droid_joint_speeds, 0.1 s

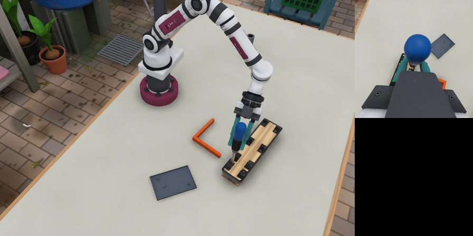R joints 8 35 96 -68 62 95, 434 -213 932, 5 -63 -77, -100 -7 0, 29. Camera 539 -804 1764, -31 55 -78, 87 49 1

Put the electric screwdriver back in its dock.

[0.00, 0.00, 0.00, 0.00, 0.00, 0.00, 1.00]
